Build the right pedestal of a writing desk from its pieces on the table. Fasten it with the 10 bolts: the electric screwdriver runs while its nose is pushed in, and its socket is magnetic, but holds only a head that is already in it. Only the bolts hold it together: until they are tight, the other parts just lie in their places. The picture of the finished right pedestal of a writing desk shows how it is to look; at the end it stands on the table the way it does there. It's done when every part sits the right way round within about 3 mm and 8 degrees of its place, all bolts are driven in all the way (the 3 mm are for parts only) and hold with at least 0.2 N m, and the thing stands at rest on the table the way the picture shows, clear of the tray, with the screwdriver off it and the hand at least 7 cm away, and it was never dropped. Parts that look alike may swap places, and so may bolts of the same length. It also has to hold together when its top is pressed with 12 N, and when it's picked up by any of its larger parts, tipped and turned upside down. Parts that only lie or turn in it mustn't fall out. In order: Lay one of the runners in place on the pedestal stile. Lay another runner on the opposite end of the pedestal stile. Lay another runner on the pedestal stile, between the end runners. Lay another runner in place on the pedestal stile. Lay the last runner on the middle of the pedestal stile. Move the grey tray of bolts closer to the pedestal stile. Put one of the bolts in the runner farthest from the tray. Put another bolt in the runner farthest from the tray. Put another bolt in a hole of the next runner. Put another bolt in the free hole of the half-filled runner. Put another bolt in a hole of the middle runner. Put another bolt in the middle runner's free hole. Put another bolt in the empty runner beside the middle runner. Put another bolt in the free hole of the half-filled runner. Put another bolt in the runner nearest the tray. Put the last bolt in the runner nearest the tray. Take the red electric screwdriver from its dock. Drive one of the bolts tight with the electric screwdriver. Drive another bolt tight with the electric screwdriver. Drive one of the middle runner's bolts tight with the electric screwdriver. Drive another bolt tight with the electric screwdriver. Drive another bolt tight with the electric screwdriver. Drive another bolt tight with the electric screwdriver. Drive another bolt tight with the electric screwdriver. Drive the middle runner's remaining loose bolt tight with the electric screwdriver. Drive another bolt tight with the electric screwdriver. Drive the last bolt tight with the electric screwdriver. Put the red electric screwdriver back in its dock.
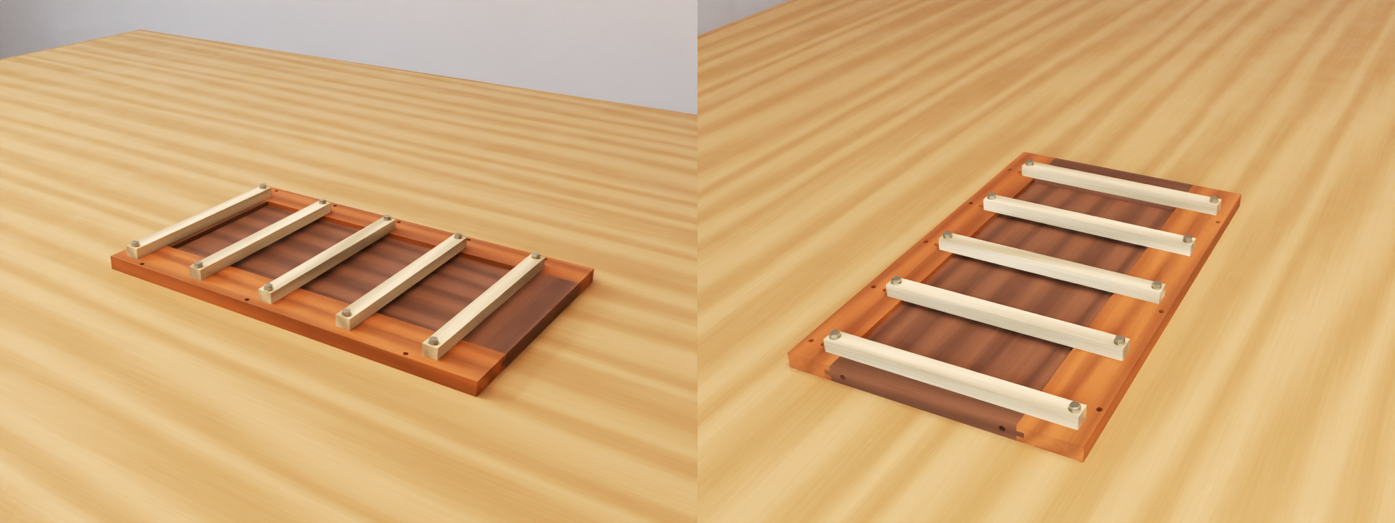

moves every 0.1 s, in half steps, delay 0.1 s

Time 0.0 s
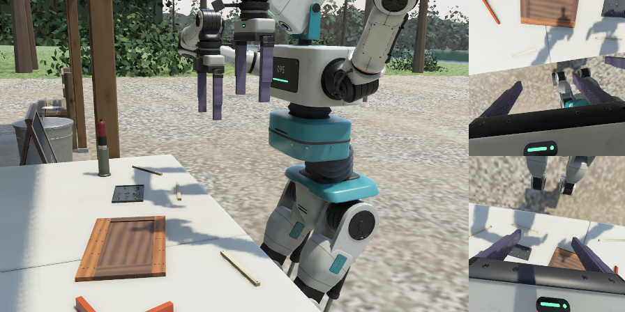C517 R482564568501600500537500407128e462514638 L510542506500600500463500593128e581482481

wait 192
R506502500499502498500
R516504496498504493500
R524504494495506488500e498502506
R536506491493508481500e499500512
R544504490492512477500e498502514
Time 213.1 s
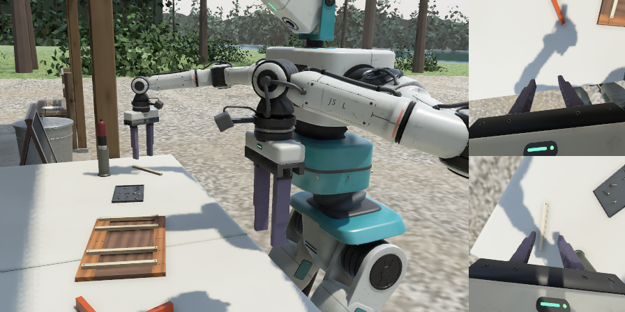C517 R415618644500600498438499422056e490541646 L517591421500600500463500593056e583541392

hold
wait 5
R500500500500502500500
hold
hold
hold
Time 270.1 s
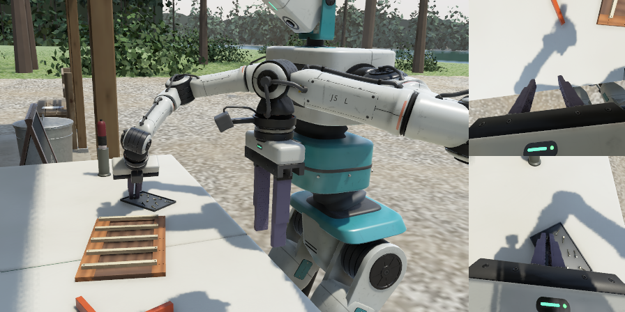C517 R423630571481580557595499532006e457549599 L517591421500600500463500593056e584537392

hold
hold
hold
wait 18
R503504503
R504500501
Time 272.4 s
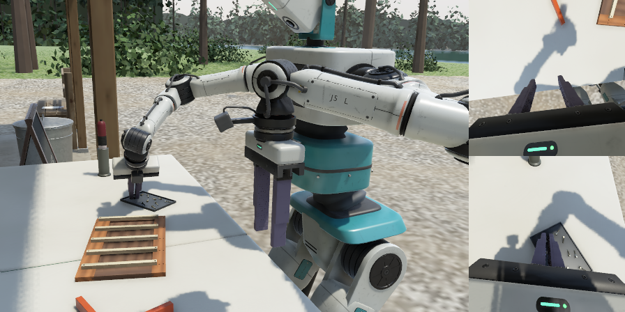C517 R423630571481580557595500532006e457549600 L517591421500600500463500593056e584537392

R502492499
R504478487493502502500
R510468472486504504500
R516462452480506505500
R520460435474508505500
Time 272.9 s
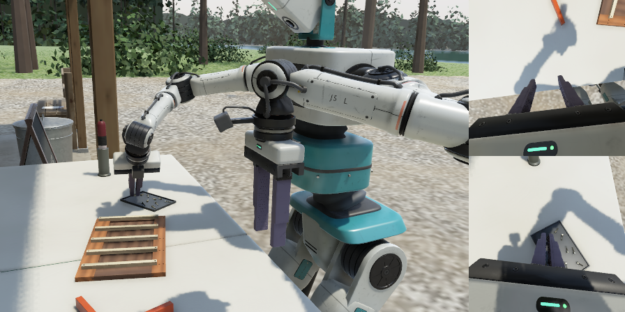C517 R424626568480582553595503531006e457547601 L516591421500600500463500593056e584537392

R527464420467510507500e499484504
R531468411462512508500
R532474407461514506500
R531484405461514506500
R532492401460512503500
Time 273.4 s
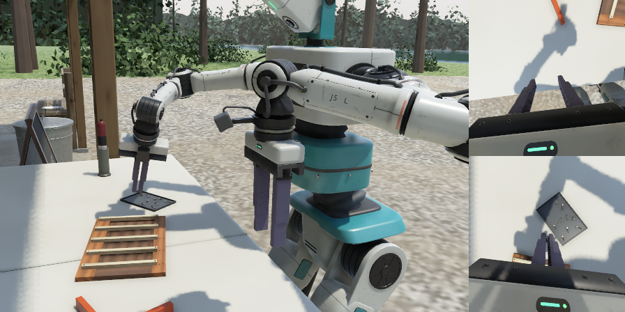C517 R432616546479594527597517517006e457544602 L516591421500600500463500593056e584537392

R534496402460512503500e498512491
R534500402460512503500
R535500400460514501500
R535498400459514499500
R534498402459512499500
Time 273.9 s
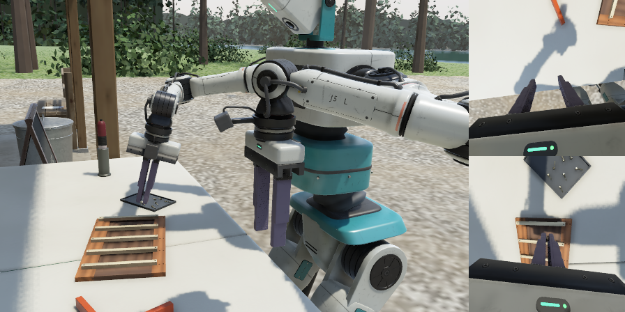C517 R441615519477597494597523496006e457549598 L516591421500600500463500593056e584537392

R534500403459512499500
R534502402459512497500e505532481
R534504402459512497500
R534510403459512497500
R532516407460510495500
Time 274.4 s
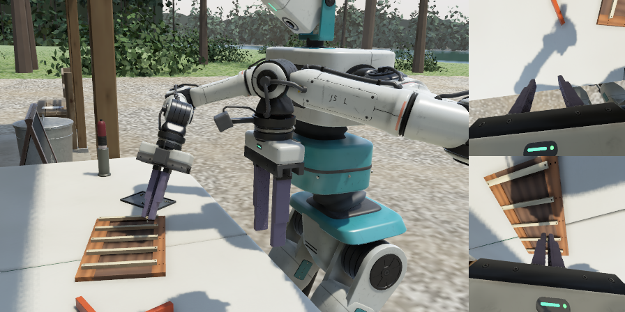C517 R450616491476589461596516477006e458558592 L516591421500600500463500593056e584537392

R529520411462510493500
R526522424468508495500
R521522441474506497500
R512520464482504497500
R505518483490502499500
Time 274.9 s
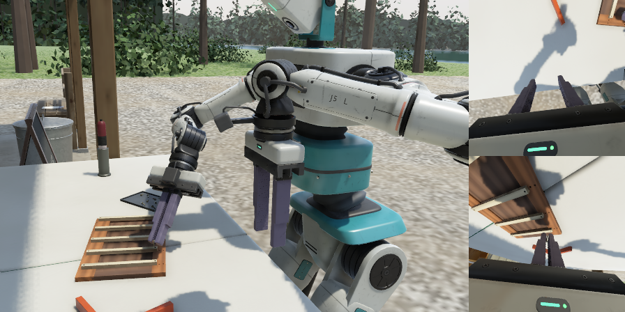C517 R458621469476574437594501465006e464573586 L516591421500600500463500593056e584537392

R502510494
R501504498
hold
hold
hold
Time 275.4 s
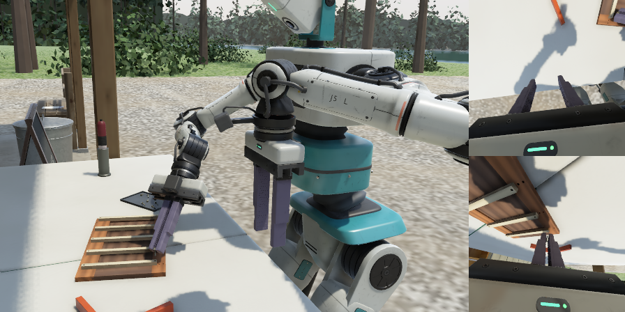C517 R459623466475571434593499464006e466576585 L516591421500600500463500593056e584537392

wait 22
R500502500501500502500
R500506500501500504500
R500508500501500504500
R500510500501500504500
R500510500501500504500
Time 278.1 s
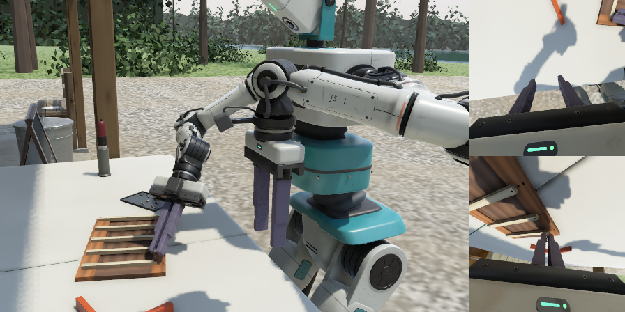C517 R459624466474571435593502465006e466577585 L516591421500600500463500593056e584537392

R499508502501500504500e499498498
R499508502
R498506499
R498506499
hold
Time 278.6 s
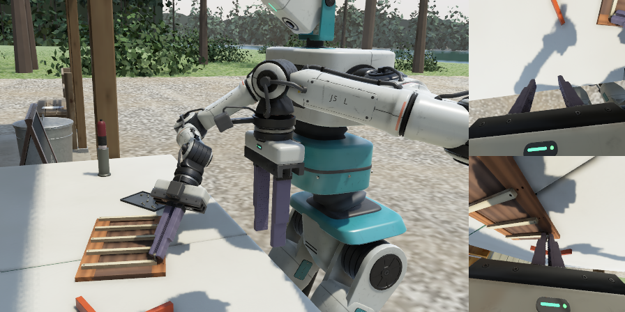C517 R459626466472571435593505465006e467578585 L516591421500600500463500593056e584537392

R500502500
R500502500
hold
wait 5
R500502500
R501504498500500500515
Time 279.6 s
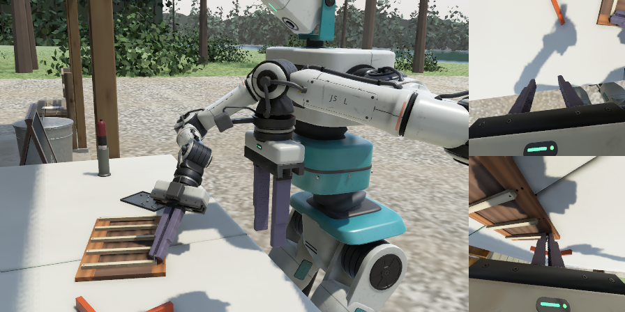C517 R459627466472571435593505465006e467578585 L516591421500600500463500593056e584537392

R501502498500500500507
hold
hold
hold
hold
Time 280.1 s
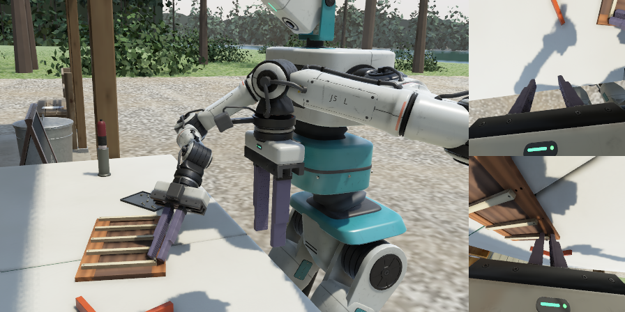C517 R459627466472571435593505465013e467578584 L516591421500600500463500593056e584537392

hold
hold
hold
hold
hold
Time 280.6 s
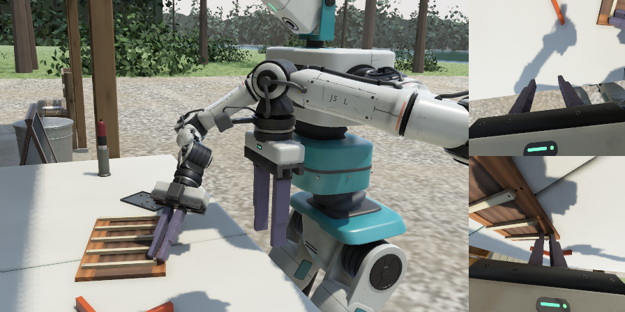C517 R459627466472571435593505465013e467578584 L516591421500600500463500593056e584537392

hold
hold
hold
hold
hold
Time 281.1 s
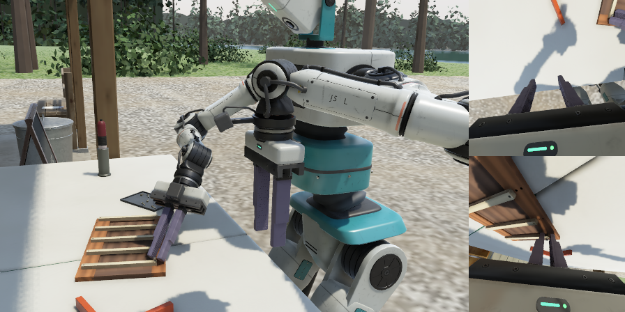C517 R459627466472571435593505465013e467578584 L516591421500600500463500593056e584537392

hold
hold
hold
hold
hold
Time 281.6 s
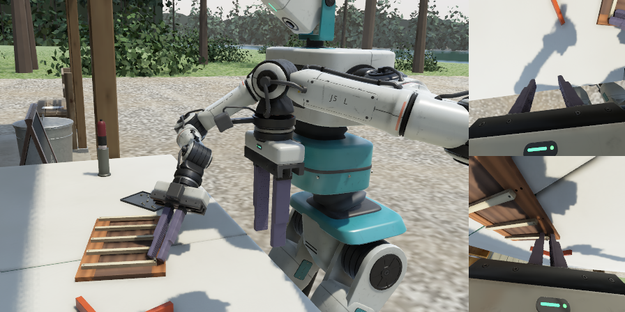C517 R459627466472571435593505465013e467578584 L516591421500600500463500593056e584537392

hold
hold
hold
hold
hold
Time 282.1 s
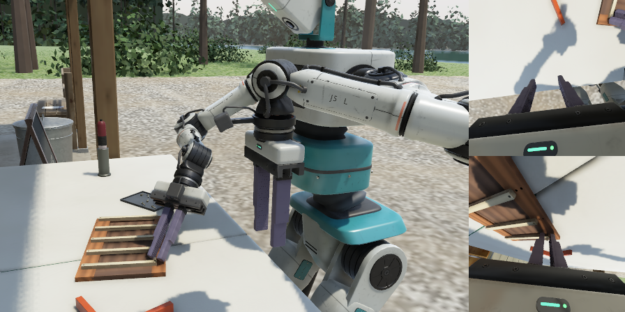C517 R459627466472571435593505465013e467578584 L516591421500600500463500593056e584537392

hold
hold
hold
hold
hold
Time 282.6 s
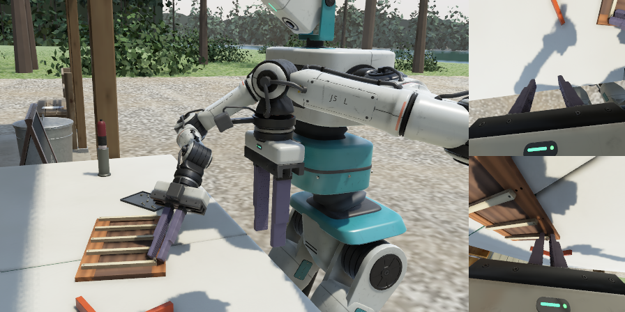C517 R459627466472571435593505465013e467578584 L516591421500600500463500593056e584537392

hold
hold
hold
hold
hold
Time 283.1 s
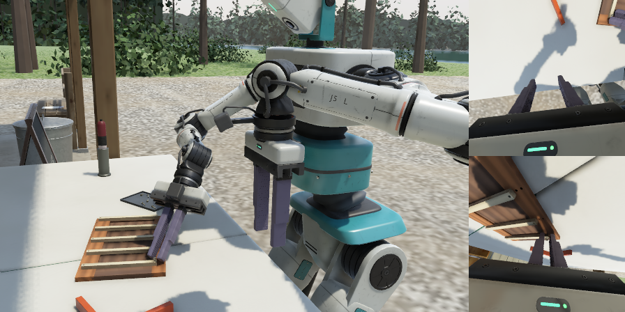C517 R459627466472571435593505465013e467578584 L516591421500600500463500593056e584537392

hold
hold
hold
hold
hold
